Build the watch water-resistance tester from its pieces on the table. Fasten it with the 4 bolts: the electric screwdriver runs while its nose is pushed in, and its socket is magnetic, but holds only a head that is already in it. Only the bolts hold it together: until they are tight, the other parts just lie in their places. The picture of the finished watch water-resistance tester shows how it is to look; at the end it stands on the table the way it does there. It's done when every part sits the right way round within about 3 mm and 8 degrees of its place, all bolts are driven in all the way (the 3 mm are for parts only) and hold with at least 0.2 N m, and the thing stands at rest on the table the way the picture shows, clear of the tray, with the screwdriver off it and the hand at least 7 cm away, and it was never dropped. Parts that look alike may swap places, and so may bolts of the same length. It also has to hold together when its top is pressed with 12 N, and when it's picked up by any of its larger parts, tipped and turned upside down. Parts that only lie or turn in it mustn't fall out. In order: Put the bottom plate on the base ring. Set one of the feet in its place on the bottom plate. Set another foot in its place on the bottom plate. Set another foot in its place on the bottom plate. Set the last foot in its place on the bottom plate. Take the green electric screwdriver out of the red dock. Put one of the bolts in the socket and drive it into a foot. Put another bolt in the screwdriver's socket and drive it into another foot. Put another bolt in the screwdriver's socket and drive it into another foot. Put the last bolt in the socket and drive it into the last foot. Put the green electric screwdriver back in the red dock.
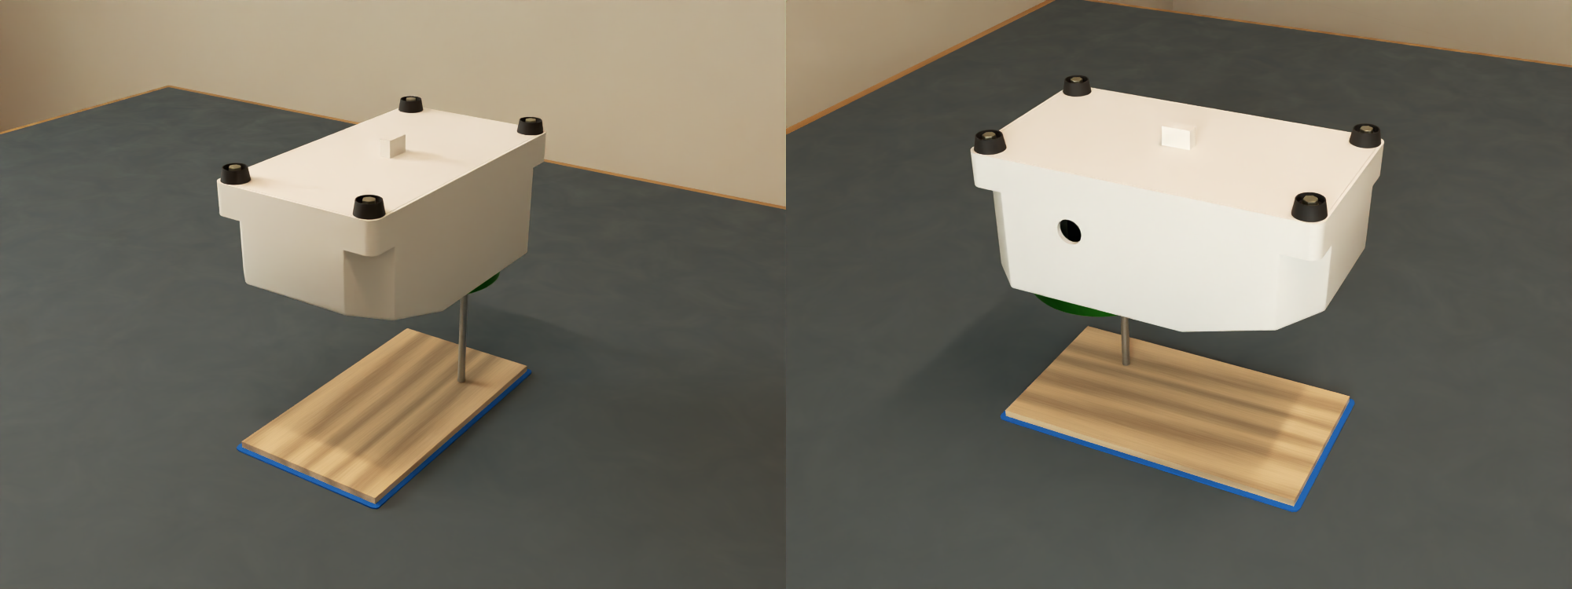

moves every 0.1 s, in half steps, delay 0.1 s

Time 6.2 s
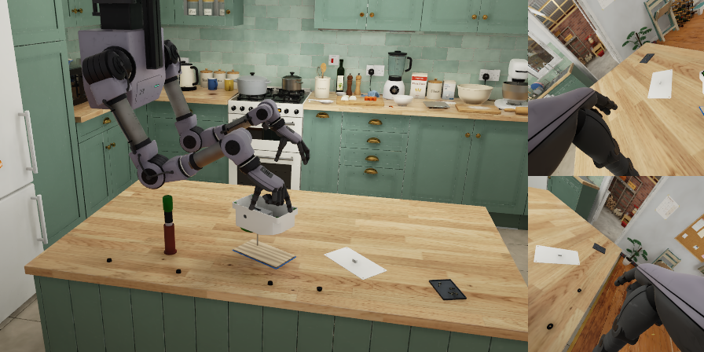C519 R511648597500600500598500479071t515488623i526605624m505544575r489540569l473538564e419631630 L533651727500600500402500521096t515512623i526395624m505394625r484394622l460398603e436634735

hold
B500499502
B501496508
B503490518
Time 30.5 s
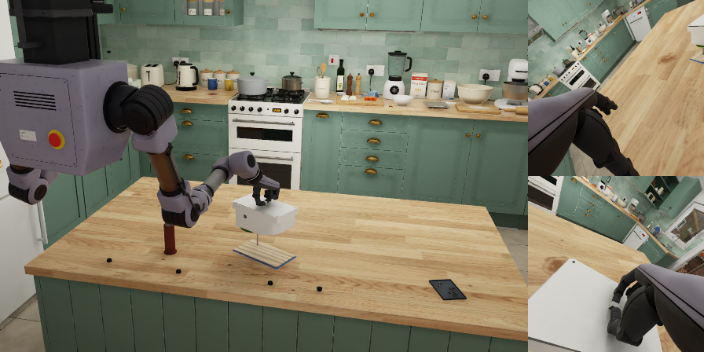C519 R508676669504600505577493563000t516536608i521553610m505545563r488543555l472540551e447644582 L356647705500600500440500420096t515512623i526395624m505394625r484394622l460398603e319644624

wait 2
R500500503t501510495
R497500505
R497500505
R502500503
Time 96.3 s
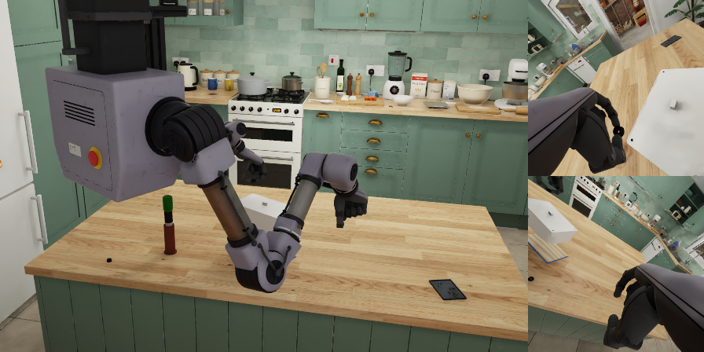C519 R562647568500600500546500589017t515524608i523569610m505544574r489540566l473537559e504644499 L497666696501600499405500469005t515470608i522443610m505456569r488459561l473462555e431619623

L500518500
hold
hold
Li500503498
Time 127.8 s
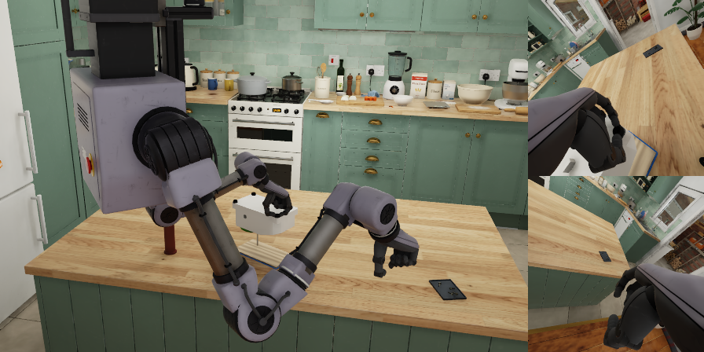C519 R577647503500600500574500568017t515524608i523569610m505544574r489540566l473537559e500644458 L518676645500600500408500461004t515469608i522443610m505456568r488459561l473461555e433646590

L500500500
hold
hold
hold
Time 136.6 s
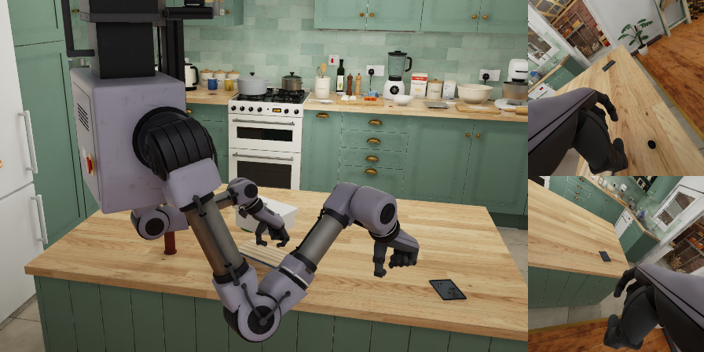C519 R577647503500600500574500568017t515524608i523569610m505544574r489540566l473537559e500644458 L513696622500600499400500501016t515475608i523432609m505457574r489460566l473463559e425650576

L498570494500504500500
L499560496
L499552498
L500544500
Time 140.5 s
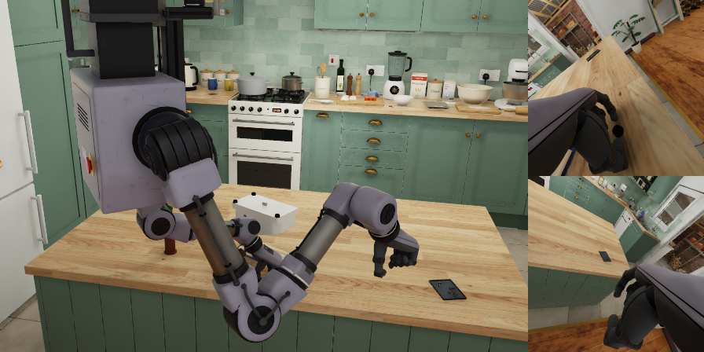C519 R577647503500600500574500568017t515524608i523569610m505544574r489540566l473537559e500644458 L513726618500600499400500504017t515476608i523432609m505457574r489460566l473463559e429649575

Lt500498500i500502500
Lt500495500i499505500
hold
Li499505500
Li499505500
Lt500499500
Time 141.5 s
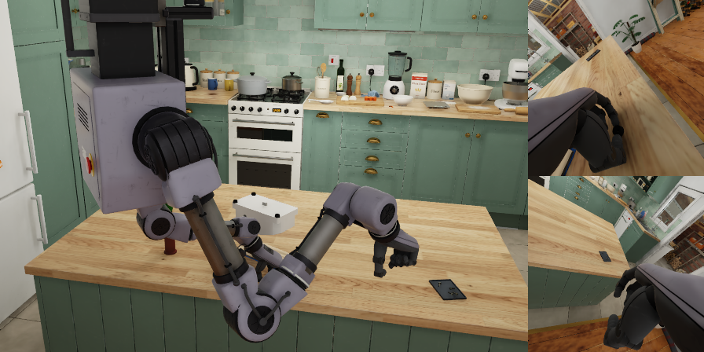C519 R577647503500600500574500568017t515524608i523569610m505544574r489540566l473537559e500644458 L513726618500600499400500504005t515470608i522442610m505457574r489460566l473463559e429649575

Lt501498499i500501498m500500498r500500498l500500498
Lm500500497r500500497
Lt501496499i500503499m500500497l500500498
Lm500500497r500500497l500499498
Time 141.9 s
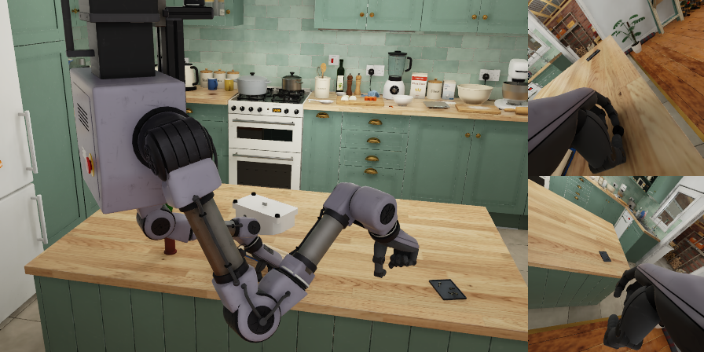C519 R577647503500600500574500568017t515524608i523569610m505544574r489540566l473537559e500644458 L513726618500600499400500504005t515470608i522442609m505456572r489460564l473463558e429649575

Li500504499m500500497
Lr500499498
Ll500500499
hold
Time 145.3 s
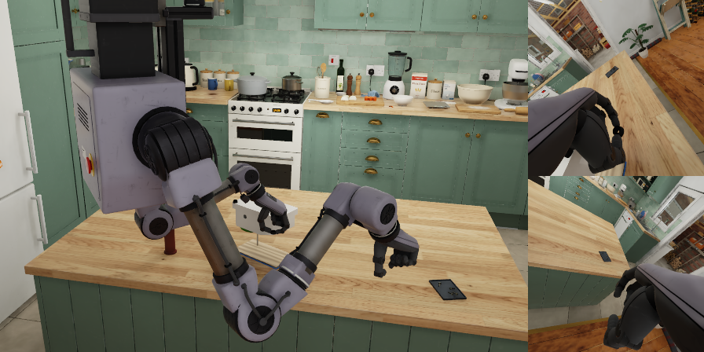C519 R577647503500600500574500568017t515524608i523569610m505544574r489540566l473537559e500644458 L515677621501600500400501500005t515470608i522443610m505456568r488459561l473462555e429649578

L503428510
L502428509498498501500
L505428509498498501500
L506434513500496500500
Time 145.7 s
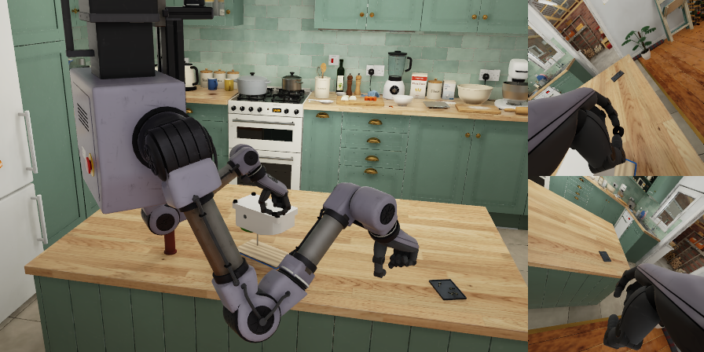C519 R577647503500600500574500568017t515524608i523569610m505544574r489540566l473537559e500644458 L516661623500600500400500499005t515470608i522443610m505456568r488459561l473462555e434647583

L508440519500496500500
L511450527500494500500
L516460536500490500500
L522474547498486501500t501497499
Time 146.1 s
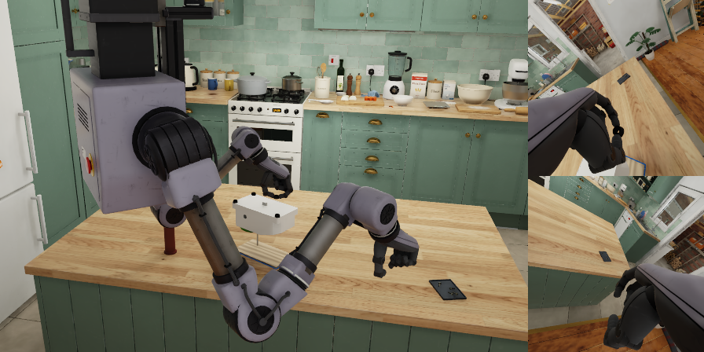C519 R577647503500600500574500568017t515524608i523569610m505544574r489540566l473537559e500644458 L517650627501600500400501496005t515470608i522443610m505456568r488459561l473462555e438645588

L525486554500486503500
L528494562501484502500
L529500566502482499500
L531502565502482499500
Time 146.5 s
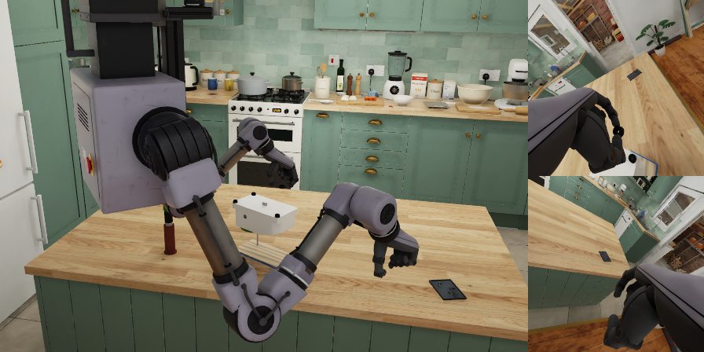C519 R577647503500600500574500568017t515524608i523569610m505544574r489540566l473537559e500644458 L522646638499600499401499485005t515470608i522443610m505456568r488459561l473462555e443640596

L532502566502482499500
L532504564502482499500
L528514562502482499500
L524530553503486500500
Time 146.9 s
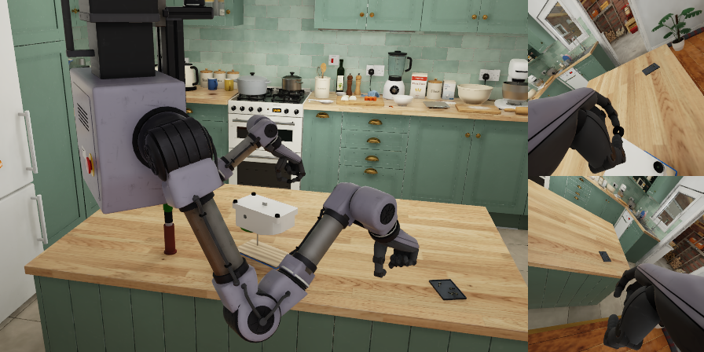C519 R577647503500600500574500568017t515524608i523569610m505544574r489540566l473537559e500644458 L529647652500600499404500472005t515470608i522443610m505456568r488459561l473462555e449635603

L520544545503488500500
L517556538502490499500
L514560530502492499500
L508562519
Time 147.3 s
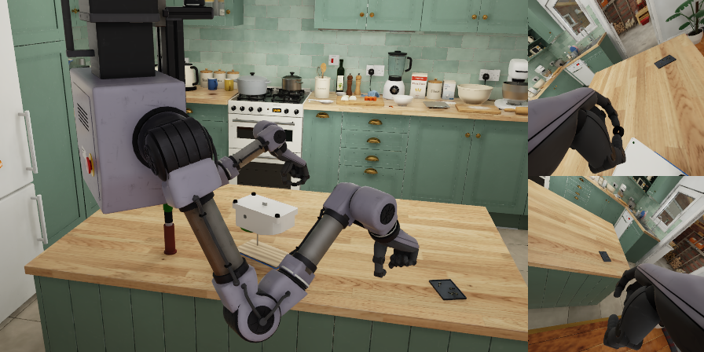C519 R577647503500600500574500568017t515524608i523569610m505544574r489540566l473537559e500644458 L534655662500600499407499464005t515470608i522443610m505456568r488459561l473462555e452631605

L505558509502498499500
L500550503
L497538500
L499518498
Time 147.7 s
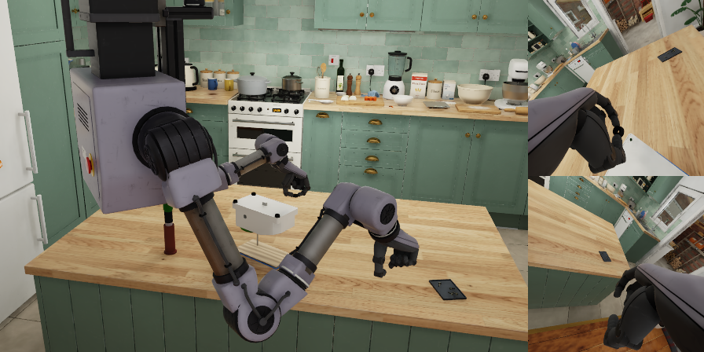C519 R577647503500600500574500568017t515524608i523569610m505544574r489540566l473537559e500644458 L535667665500600499408500462005t515470608i522443610m505456568r488459561l473462555e452632605

hold
hold
L500500500
hold
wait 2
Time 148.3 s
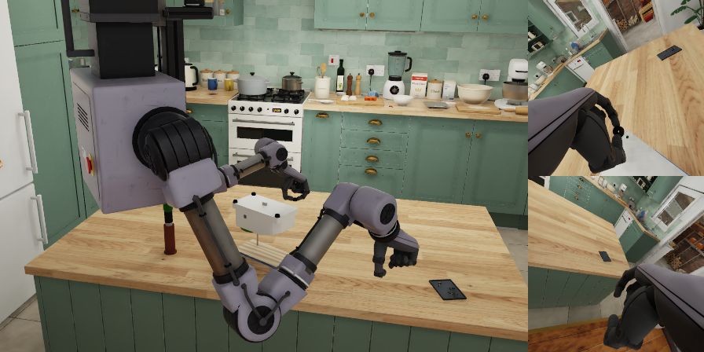C519 R577647503500600500574500568017t515524608i523569610m505544574r489540566l473537559e500644458 L534669665500600500408500462005t515470608i522443610m505456568r488459561l473462555e452632604

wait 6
L500504500
L500508500
L499510498
L499510498
L499512498
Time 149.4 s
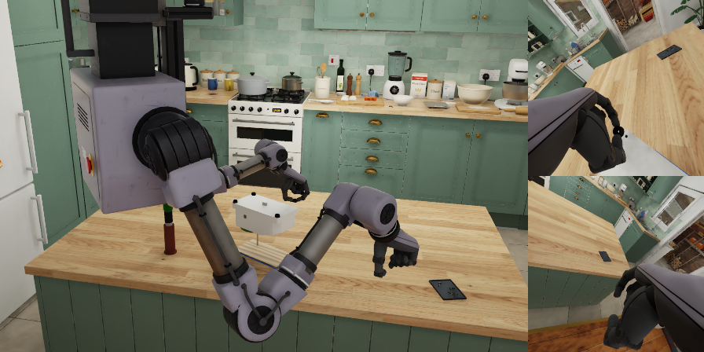C519 R577647503500600500574500568017t515524608i523569610m505544574r489540566l473537559e500644458 L534670665500600500408500462005t515470608i522443610m505456568r488459561l473462555e452633604

L499512498
L499512498
L499512498
L499512498
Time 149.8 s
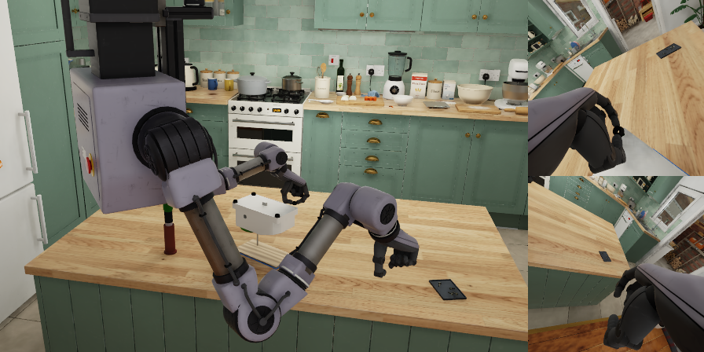C519 R577647503500600500574500568017t515524608i523569610m505544574r489540566l473537559e500644458 L534673664500600500408500462005t515470608i522443610m505456568r488459561l473462555e451633603

L499512498
L500510500
L501506502
L504502502
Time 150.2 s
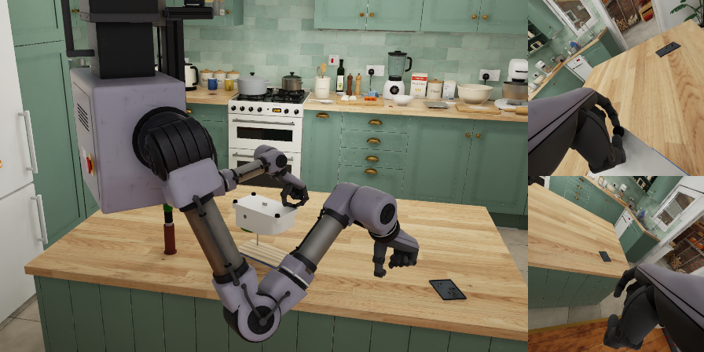C519 R577647503500600500574500568017t515524608i523569610m505544574r489540566l473537559e500644458 L534675664500600500408500462005t515470608i522443610m505456568r488459561l473462555e451633603

L504502502
L501504502
hold
L498504501
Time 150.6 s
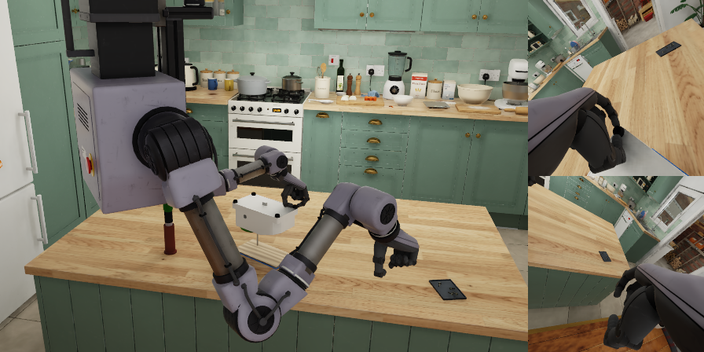C519 R577647503500600500574500568017t515524608i523569610m505544574r489540566l473537559e500644458 L535676665500600500408500462005t515470608i522443610m505456568r488459561l473462555e452633603

L501504502
hold
L500502500
L500500500t501496499
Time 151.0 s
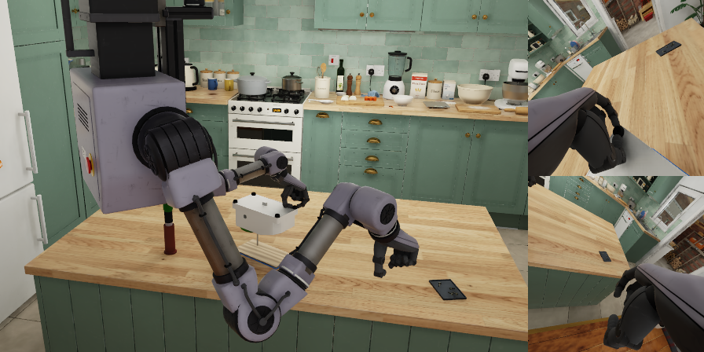C519 R577647503500600500574500568017t515524608i523569610m505544574r489540566l473537559e500644458 L534677665500600500408500462005t515470608i522443610m505456568r488459561l473462555e452633603

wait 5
Lt501498499i500502499
Lt500499500i500501500
Lt500501500i500499500
hold
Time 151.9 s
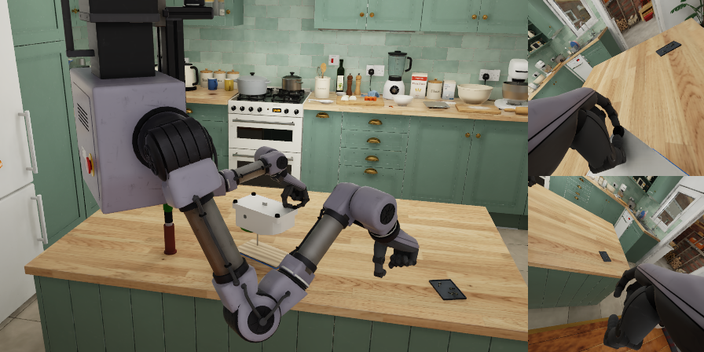C519 R577647503500600500574500568017t515524608i523569610m505544574r489540566l473537559e500644458 L534676665500600500408500462005t515470609i522443610m505456568r488459561l473462555e452633603

Lt500501500i500498500
Lt500502500
Lt500505500i500496500
Lt500507500i501491500m500500502r500501502l500500502
Lt501504500m500500504r500501503l500500503
Lt501500500m500500505r500501504l500501503
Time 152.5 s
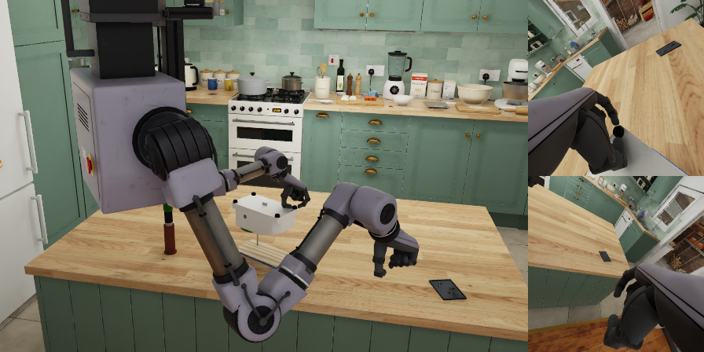C519 R577647503500600500574500568017t515524608i523569610m505544574r489540566l473537559e500644458 L534677665500600500408500462013t515475609i522438610m505456569r489459561l473462555e452633603

Lt500498500r500500503l500501503
Lr500500502
Lm500500501l500500501
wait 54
Rt500498503i500504505m500500504r500500501
Rt500489512i501515514m500505523r500498513l500499505
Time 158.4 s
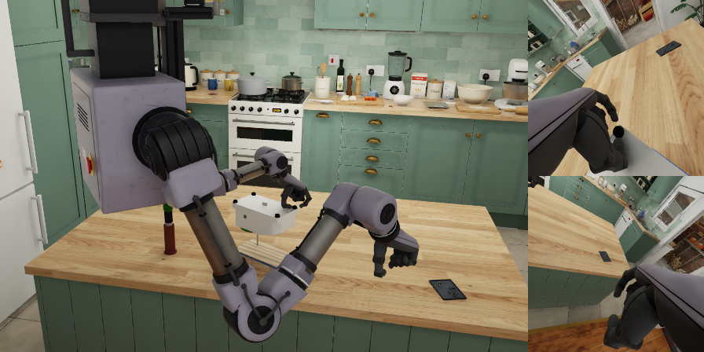C519 R577647503500600500574500568017t515524608i523569610m505544574r489540566l473537559e500644458 L534677665500600500408500462016t515475609i523432610m505457574r489460566l473463559e452633603

Rt500477516i502528515m500528544r500510539l500501527
Rt500470511i502528509m500551544r497547554l496525546
Rt500476504i502521501m500551527r495564541l489555541
Rm500537507r496549518l488559518
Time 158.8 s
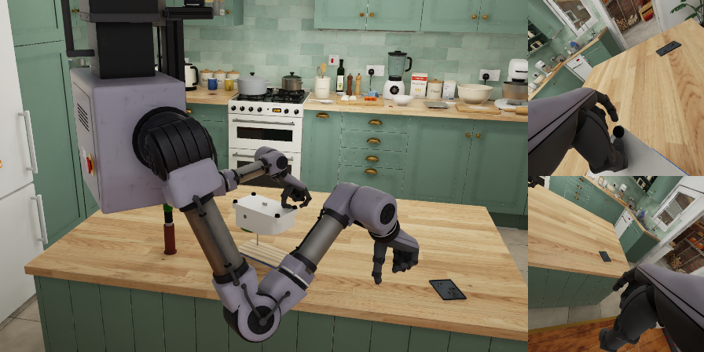C519 R577647503500600500574500568064t515503624i525596626m505568618r489549606l473538587e500644458 L534677665500600500408500462016t515475609i523432610m505457574r489460566l473463559e452633603

Rt500494499m500518500r498522501l492537499
Rt500497499r499511498l496516494
Rl498509496
Rm500501500
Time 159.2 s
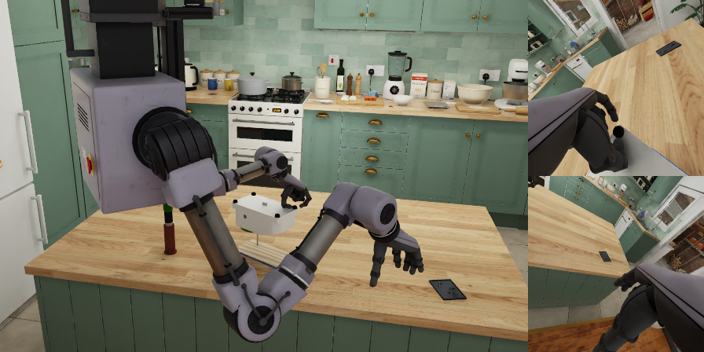C519 R577647503500600500574500568096t515489623i526604625m505605625r484600623l462596606e500644458 L535677665500600500408500462016t515475609i523432610m505457574r489460566l473463559e452633603

hold
hold
L500492500
L500478500
L496460495
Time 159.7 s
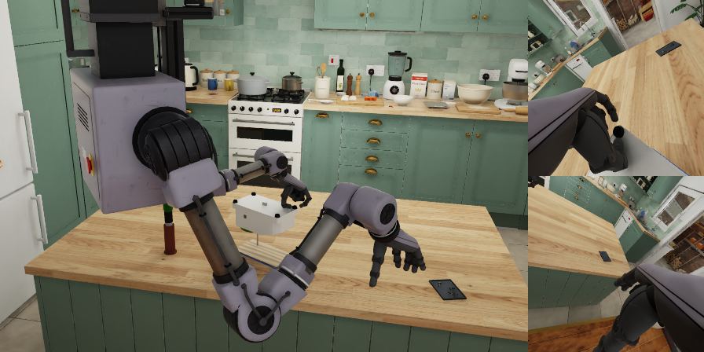C519 R577647503500600500574500568096t515488623i526604625m505606625r484606622l461601604e500644458 L534676665500600500408500462016t515475609i523432610m505457574r489460566l473463559e452633603

L493446488
L477444475500504500500
L459450458500508500500
L445456444500510500500
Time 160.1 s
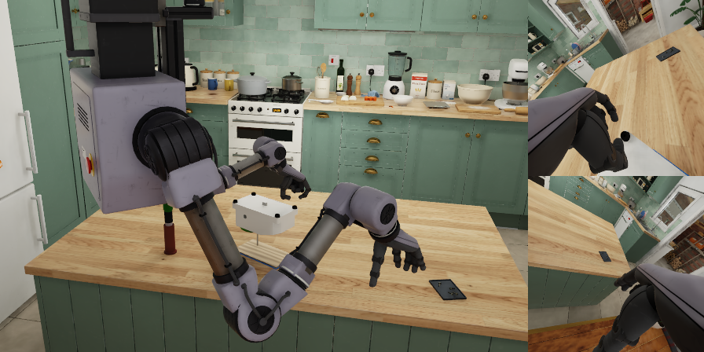C519 R578647503500600500574500568096t515488623i526604625m505606625r484606622l461601604e500644458 L533666662501600500407501463016t515475609i523432610m505457574r489460566l473463559e449634603

L442458436498512501500
L444458435498512501500
L443458438498512501500
L443460441498510501500
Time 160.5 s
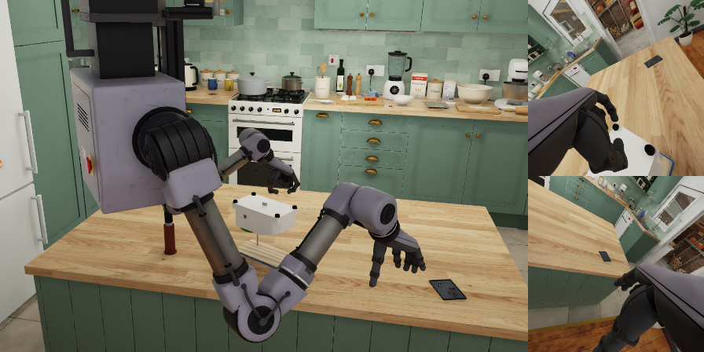C519 R577647503500600500574500568096t515488623i526604625m505606625r484606622l461601604e500644458 L521656649501600501405501470016t515475609i523432610m505457574r489460566l473463559e438641599

L445466447498510501500
L455474456497508500500
L468482466496506501500
L482488481
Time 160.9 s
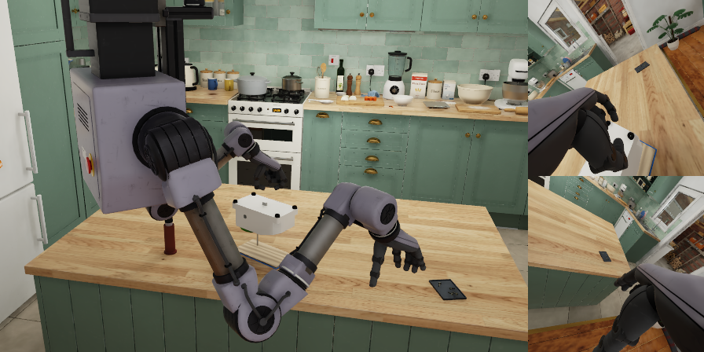C519 R577647503500600500574500568096t515488623i526604625m505606625r484606622l461601604e500644458 L510649638501600501403501476016t515475609i523432610m505457574r489460566l473463559e428644597

L494494492498502501500
L499498498
hold
hold
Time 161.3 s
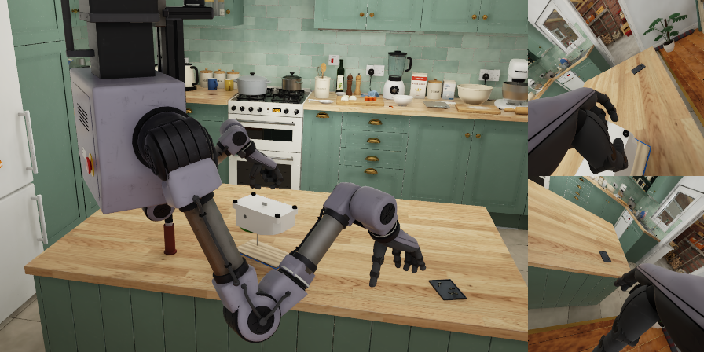C519 R577647503500600500574500568096t515488623i526604625m505606625r484606622l461601604e500644458 L507648635500600500403500478016t515475609i523432610m505457574r489460566l473463559e426644597

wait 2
R503500500502500496500
R505498503504498492500
R509498505504498486500
R512496506505498483500
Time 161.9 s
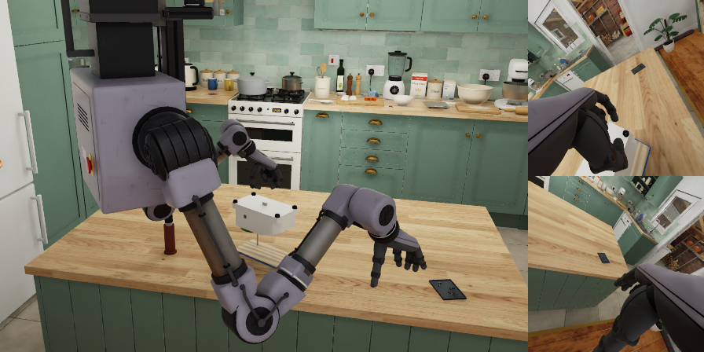C519 R579647504506600502573494568096t515488623i526604625m505606625r484606622l461601604e498644457 L508648635500600500403500478016t515475609i523432610m505457574r489460566l473463559e426644597

R514494504505498478500
R517492502507496474500
R520490502508496468500
R522488498507498464500
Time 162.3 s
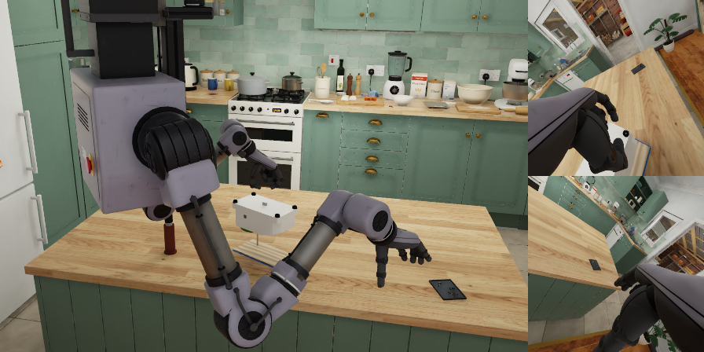C519 R582645504521598506569481569096t515488623i526604625m505606625r484606622l461601604e495645455 L507648636500600500403500478016t515475609i523432610m505457574r489460566l473463559e426644597

R522484493503498459500
R522480483501498456500
R521478475497500451500
R520476467492500448500
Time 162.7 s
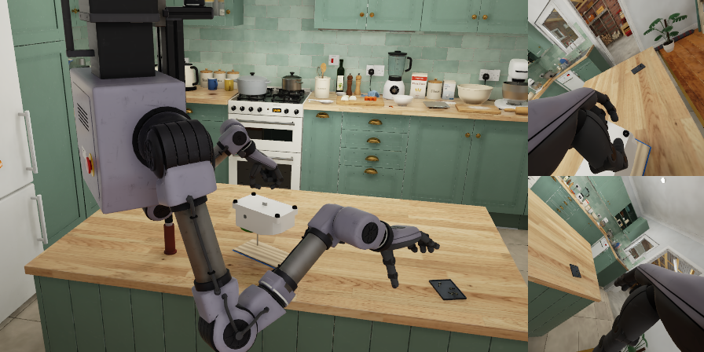C519 R588641502549587509559460570096t515488623i526604625m505606625r484606622l461601604e489647450 L508648636500600500403500478016t515475609i523432610m505457574r489460566l473463559e426644597

R516474462487500444500
R509472457481498441500
R501472459475494439500
R487470467469488438500
